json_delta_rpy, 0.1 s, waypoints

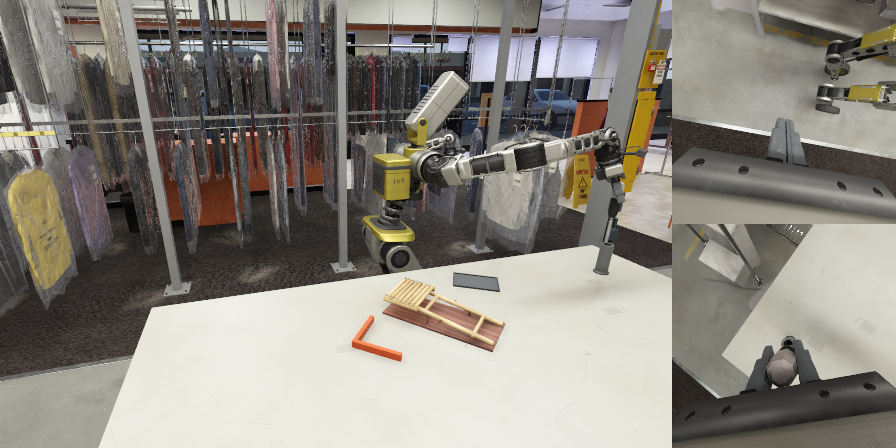R 546 -500 279, 30 -25 -92, -65 -76 -1, 27. L 399 283 182, 1 -34 -94, -100 0 0, 0. Base. Camera -650 -1436 630, 22 92 -34, 97 -24 -2

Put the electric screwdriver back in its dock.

{"right": {"position": {"x": 8.4, "y": -1.7, "z": -43.5}, "rotation": {"roll": -0.2, "pitch": -0.3, "yaw": 0.6}, "grip": 0.00}, "left": {"position": {"x": -0.3, "y": 0.1, "z": 0.6}, "rotation": {"roll": 0.0, "pitch": 0.1, "yaw": 0.7}, "grip": 0.04}, "base": {"forward": 0.4, "left": 0.0, "turn_left": 0.0}}
